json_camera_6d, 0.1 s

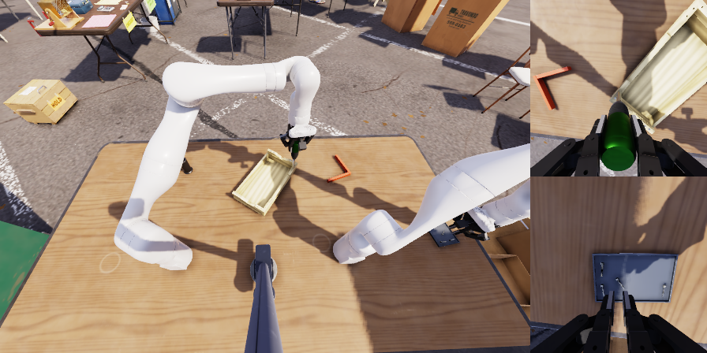R 761 207 749, 0 55 84, -19 -82 54, 12. L 128 -124 792, 7 52 85, -99 13 -1, 32. Camera 1573, 0 -54 -84
{"right": {"position": [0.761, 0.207, 0.749], "rotation": [-0.982, 0.160, -0.105, -0.191, -0.823, 0.535], "gripper": 0.012}, "left": {"position": [0.128, -0.124, 0.792], "rotation": [0.118, 0.844, -0.522, -0.991, 0.135, -0.006], "gripper": 0.032}}

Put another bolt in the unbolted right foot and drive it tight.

{"right": {"position": [0.771, 0.222, 0.740], "rotation": [-0.972, 0.197, -0.126, -0.234, -0.820, 0.523], "gripper": 0.012}, "left": {"position": [0.114, -0.120, 0.789], "rotation": [0.122, 0.856, -0.503, -0.978, 0.190, 0.086], "gripper": 0.000}}
